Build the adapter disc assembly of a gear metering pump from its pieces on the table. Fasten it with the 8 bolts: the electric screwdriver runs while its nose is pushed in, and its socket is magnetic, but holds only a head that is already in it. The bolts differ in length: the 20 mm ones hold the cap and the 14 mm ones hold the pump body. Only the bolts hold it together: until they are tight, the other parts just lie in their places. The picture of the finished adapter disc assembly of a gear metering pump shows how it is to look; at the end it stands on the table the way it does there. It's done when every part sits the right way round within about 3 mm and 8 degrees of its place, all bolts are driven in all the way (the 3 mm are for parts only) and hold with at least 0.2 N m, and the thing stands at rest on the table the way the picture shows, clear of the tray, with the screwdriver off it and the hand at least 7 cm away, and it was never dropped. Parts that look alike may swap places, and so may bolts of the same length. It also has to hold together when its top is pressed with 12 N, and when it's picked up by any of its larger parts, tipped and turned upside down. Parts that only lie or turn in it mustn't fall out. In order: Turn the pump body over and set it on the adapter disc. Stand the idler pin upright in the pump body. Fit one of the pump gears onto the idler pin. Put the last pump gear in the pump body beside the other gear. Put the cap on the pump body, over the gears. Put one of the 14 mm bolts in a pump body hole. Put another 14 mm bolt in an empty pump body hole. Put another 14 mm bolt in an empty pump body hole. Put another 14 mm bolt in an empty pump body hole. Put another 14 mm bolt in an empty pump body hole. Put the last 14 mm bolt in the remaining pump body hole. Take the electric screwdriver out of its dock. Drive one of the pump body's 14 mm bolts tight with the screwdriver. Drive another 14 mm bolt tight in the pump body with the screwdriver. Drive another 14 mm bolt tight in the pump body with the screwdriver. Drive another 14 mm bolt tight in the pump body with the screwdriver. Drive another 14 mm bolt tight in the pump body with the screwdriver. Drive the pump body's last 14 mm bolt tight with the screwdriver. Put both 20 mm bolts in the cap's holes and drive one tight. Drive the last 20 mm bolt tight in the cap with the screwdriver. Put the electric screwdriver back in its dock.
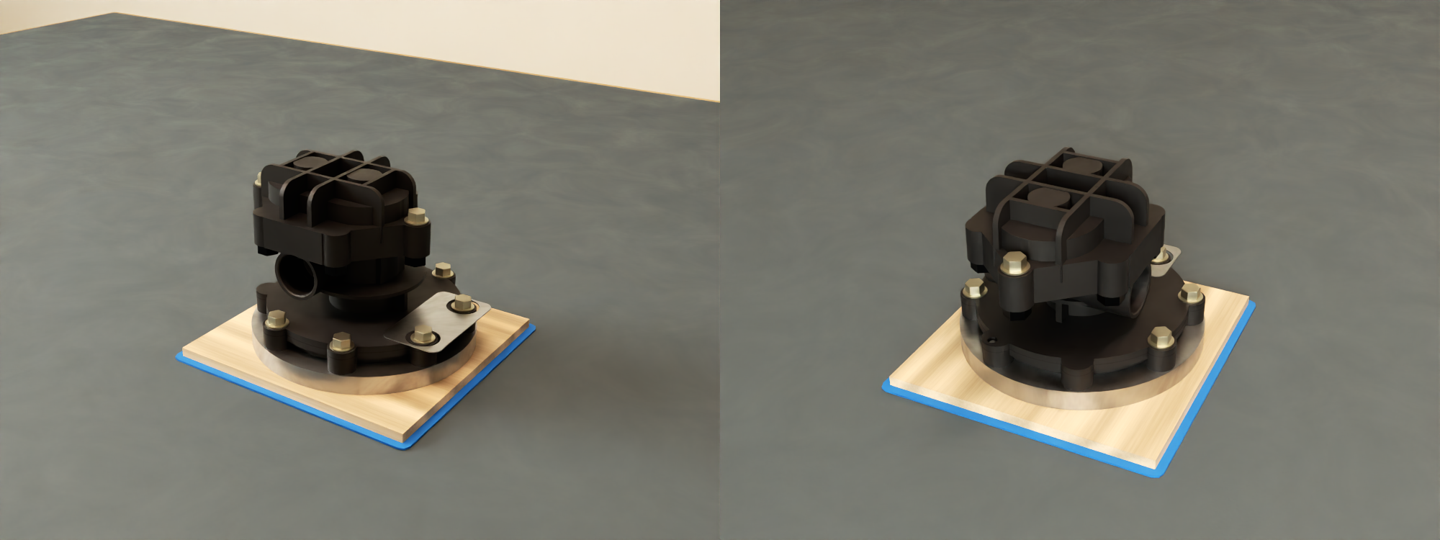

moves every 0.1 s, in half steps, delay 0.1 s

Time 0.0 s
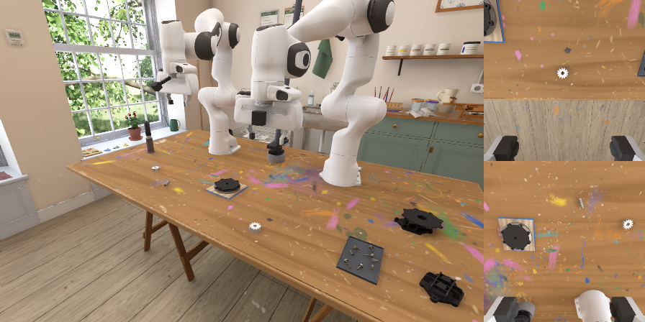C522 R437537488500600500417500556080e471460600 L517551413500600500583500444080e603461487

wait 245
R504502500502496500500 L508502501498504502500
R510508497504488500500 L522508502496512504500
R518518496506480499500 L542514502493522507500
R528526494510470499500 L565522505489532509500
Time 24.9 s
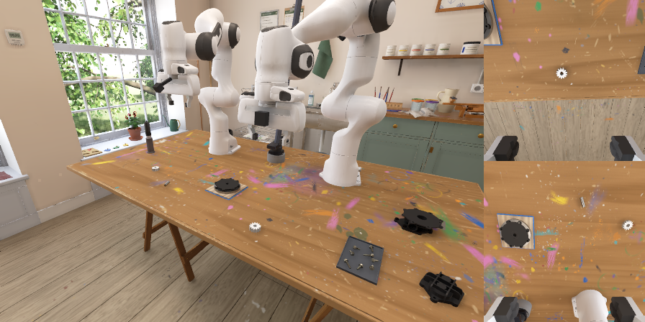C522 R438538487500600502414499551080e471460600 L520553413498600498579501439080e604461489

R536532493514460499500 L583526503483542511500
R539538491516454499500 L595532504479546512500
R544540492518452496500 L599536504475546508500
R545540490518450496500 L602540499472546504500
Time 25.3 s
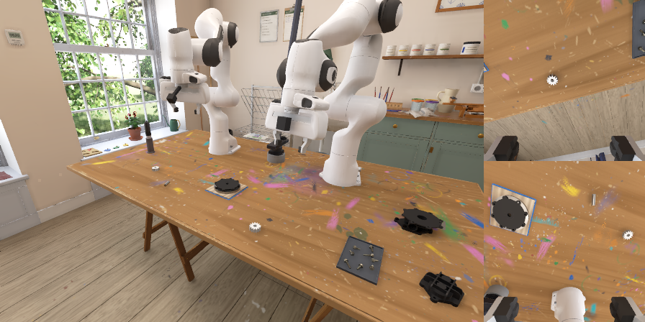C522 R445545486499599512403496523080e469460594 L538558414488599488557497418080e615460498

R541538490516454497500 L604544495470542497500
R537536491514460495500 L604546493467538489500
R529528491512466495500 L596544492466534481500
R520520494508476497500 L587544489467526471500
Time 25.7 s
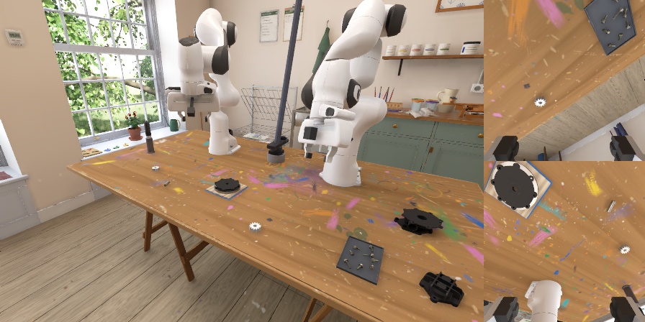C522 R454553484496597523401498490080e467460586 L559567413485594470528475408080e625461506

R510512497504486498500 L579544487471520464500
R506504497 L573542488477516460500e418498505
L571540490480512456500
L574540492484510449500e423504490
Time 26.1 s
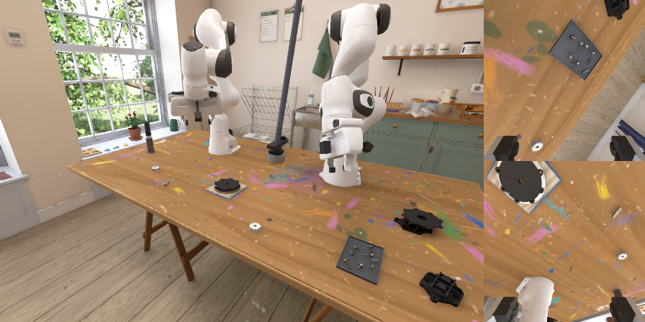C522 R456555483495597525402500481080e466461582 L576576411503588452504452412080e613461511

L578540495489510447500
L582540497495512446500e481498467
L587538503501512444500
L589536507505512443500
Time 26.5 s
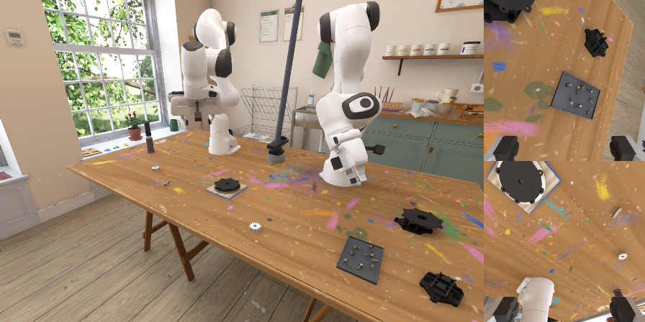C522 R456555483495597525402500481080e466461582 L592585411530578445478450417080e601461507

L591534510509514445500
L598536516514514447500
L600536520516516446500
L600538524518516450500
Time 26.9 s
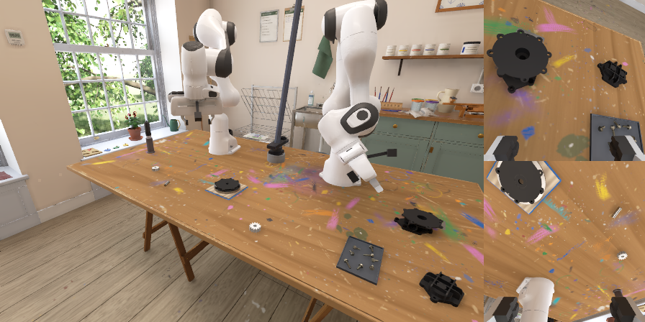C522 R456555483495597525402500481080e466461582 L612592413552565445452469418080e603460497

L596538522520516454500
L578544517517512462500
L555548513512508473500
L529546508507504485500
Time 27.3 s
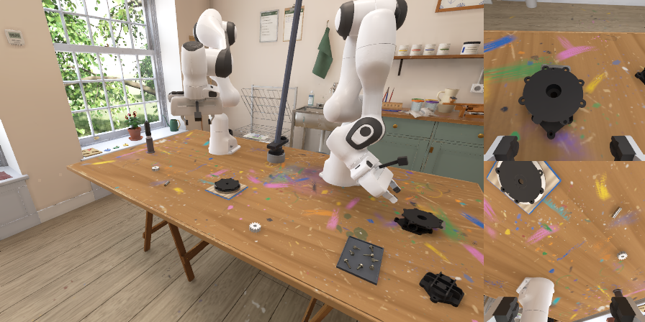C522 R456555483495597525402500481080e466461582 L629601417564555446438496422080e609461481

L510536503
L500520500
L500506500500498498500
hold
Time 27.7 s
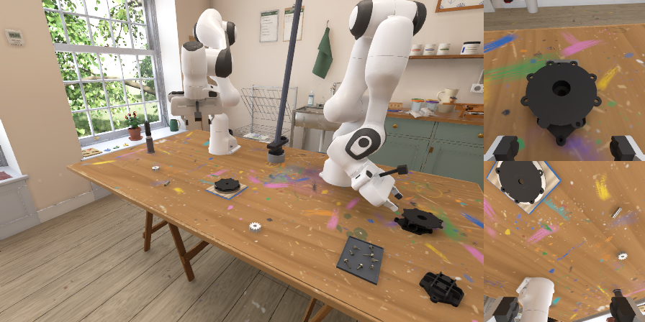C522 R456555483495597525402500481080e466461582 L632607417565554446437500423080e616465468

hold
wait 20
L502506500
L508516497
L515528493500502500500
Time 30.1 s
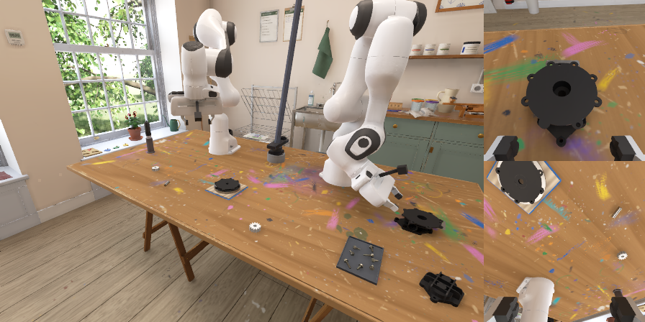C522 R456555483495597525402500481080e466461582 L632607417566553447437500422080e617465467

L523538488
L525540486
L523532486
L519522486
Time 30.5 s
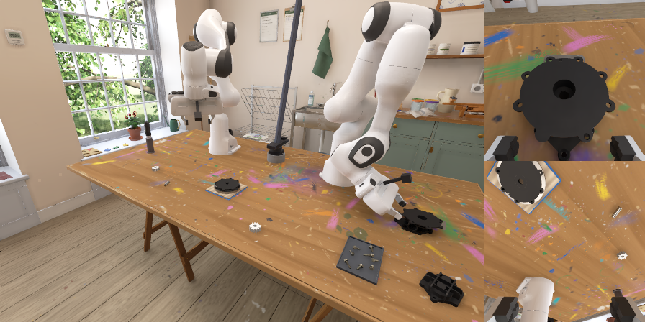C522 R456555483495597525402500481080e466461582 L636614415565553446436500423080e624471456

L517518489
L517514487
L517512487
L513508489
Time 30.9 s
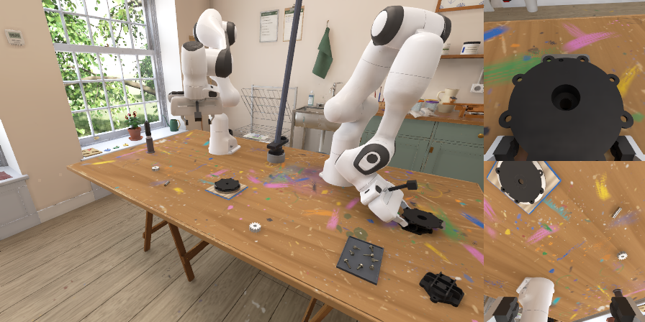C522 R456555483495597525402500481080e466461582 L640619413565553446436500423080e628475451

L506506496
hold
L500500500
hold
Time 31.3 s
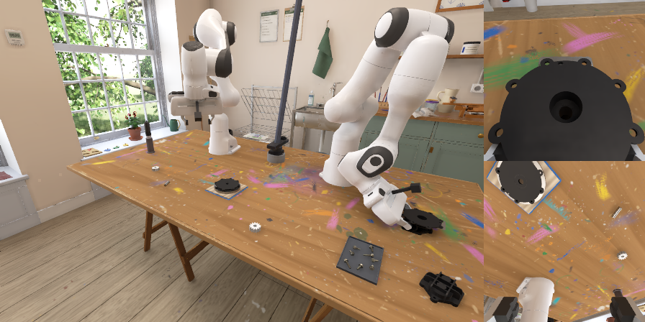C522 R456555483495597525402500481080e466461582 L642620411565553446436500423080e629476450

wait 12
L500500500500500500460
L500500500500500500460
L500500500500500500460
L500500500500500500460
L500500500500500500490
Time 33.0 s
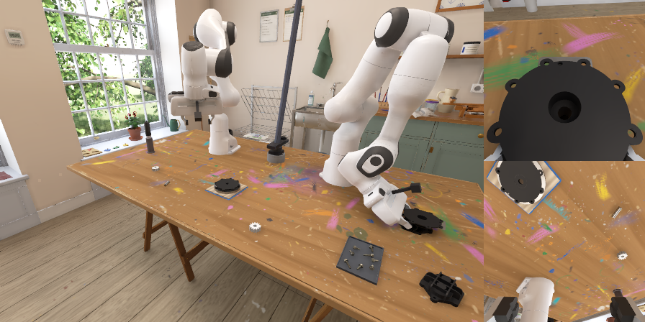C522 R456555483495597525402500481080e466461582 L642620411565553446436500423069e629476450

L500500500500500500490
L500500500500500500490
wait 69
R506496499498500498500 L500492500
R514490501491498493500 L500476500
R528478500483496483500 L496456498
R540468501474496474500 L486440499504500502500
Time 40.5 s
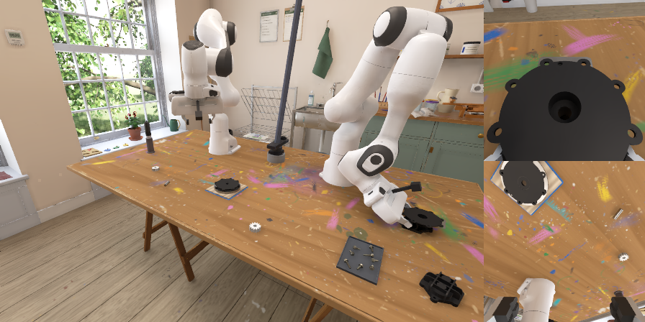C522 R457554483497597522402502480080e467461584 L642618411565553446436500423069e628474452

R552460498465496469500 L466436499509496507500
R558458497461494465500 L442440497513494511500
R564456495459494463500 L422448499517492515500
R565454488457496464500 L408456502520490518500
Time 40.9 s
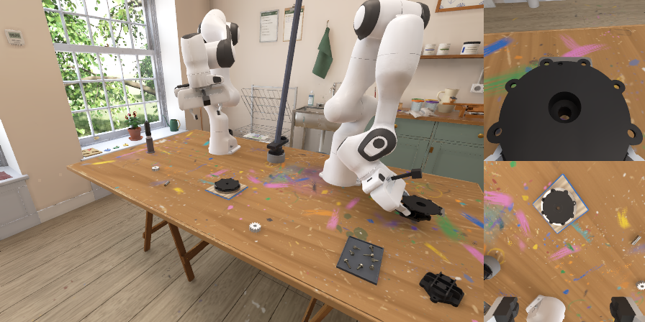C522 R468546483518598501405517474080e470460597 L635606411564558450438502422069e618465469

R567452482457496464500 L402460502522490522500
R570454478457494464500 L400460502522490522500
R572456476457492466500 L400458504522490522500
R576458473459490467500 L398458509524490524500
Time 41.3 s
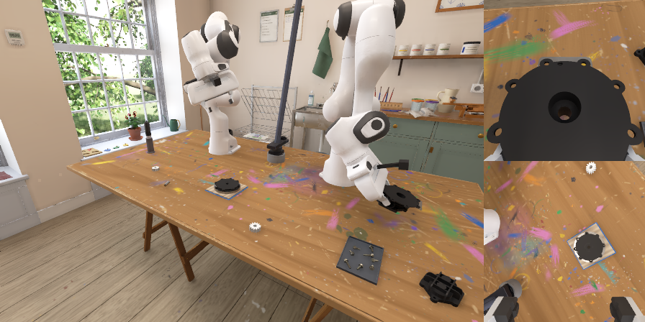C522 R482537480543586473413532462080e470460607 L615597412559573465444506418069e608461485

R574470474465488471500 L399458511524490526500
R568494472476490478500 L401460514526490528500
R554514473485496485500 L401462518529492530500
R536522479 L400462523531492530500
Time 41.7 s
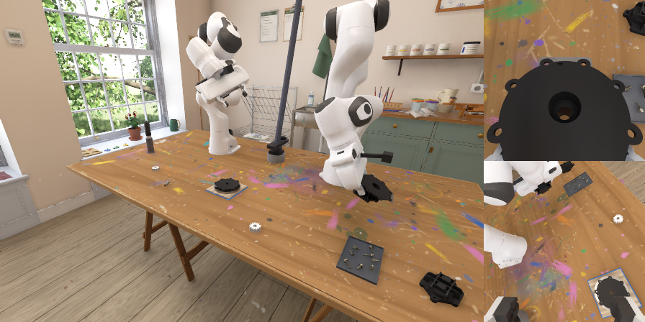C522 R497531474561567459424537447080e468460607 L595588414547587483449511415069e604460498

R521518486498500498500 L398460529533492531500
L399460535537492533500
L401460539539492535500
L403458538541492537500
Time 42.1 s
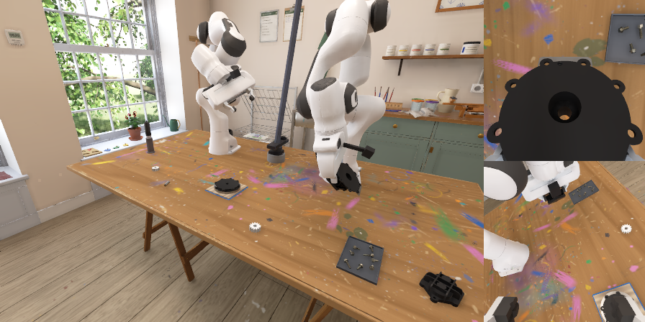C522 R503534471563564457425538446080e468460601 L574580419527596506450519416069e607460501

L405456540541492539500
L407454544543494538500
L410456548543496538500
L414456551543496538500
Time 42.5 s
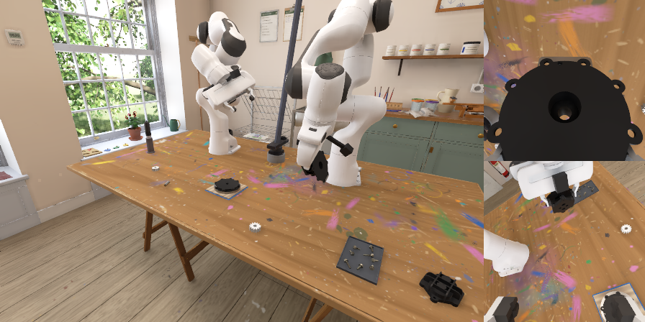C522 R503534471563564457425538446080e468460602 L554571428501594534447529420069e608460498

L416454555543494538500
L419452561543496536500
L421448563543496536500
L423446563543496536500
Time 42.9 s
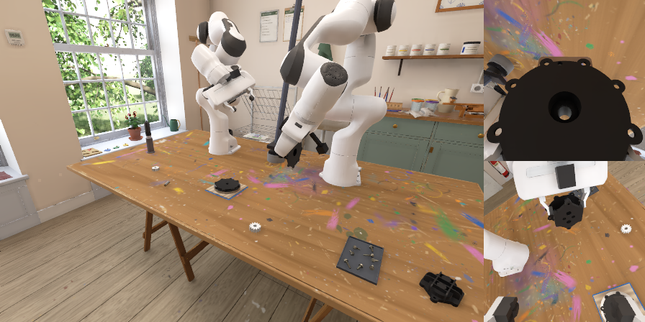C522 R502534471563564457425538446080e468460602 L537562439477577559441537428069e607460494

L427446562543496536500
L429446564543498536500
L435448564541498535500
L445452559537498529500
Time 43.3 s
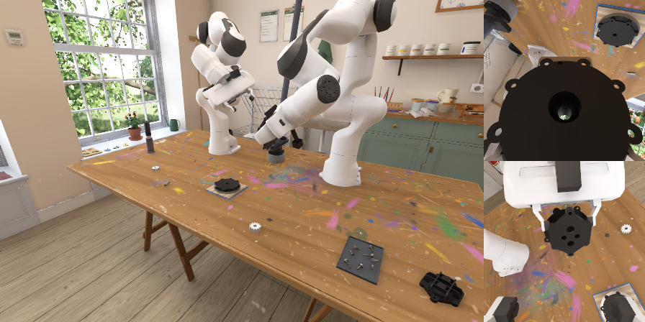C522 R503534471563564457425538446080e468460602 L521550452459549577432540438069e606460491

L456460546530498524500
L469472533521500516500
L481484518513500511500
L493492507
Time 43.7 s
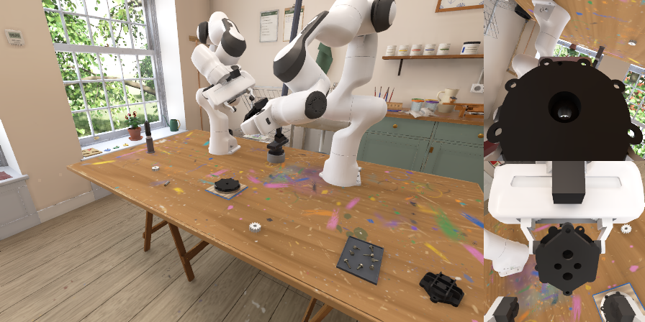C522 R503534471563564457425538446080e468460602 L512543462452527584426540445069e604461489

hold
hold
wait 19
R502502498
R507512491
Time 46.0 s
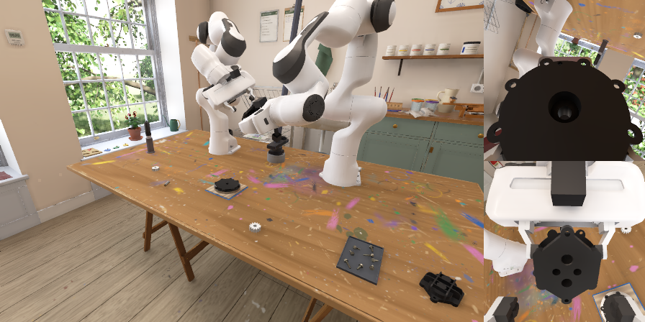C522 R503534471563564457425538446080e468460602 L511541463451522585425539447069e604461489

R515522487
R519526486
R517522489
R515518489500500498500
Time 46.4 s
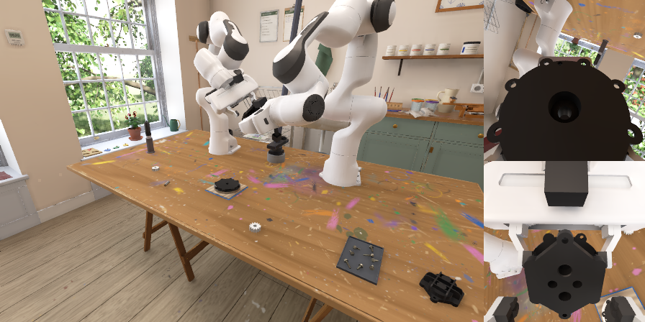C522 R506538469563564457425538446080e469460597 L511541463452522585425539447069e604461489

R515516489
R513514489
R511512493
hold
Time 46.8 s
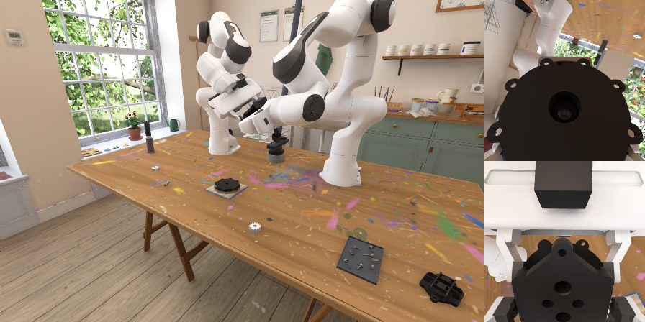C522 R508542466564564457425539446080e469460592 L511541463451522585425539447069e604461489

R502502500
hold
R500500500500500500460
R500500500500500500460
R500500500500500500460
R500500500500500500460
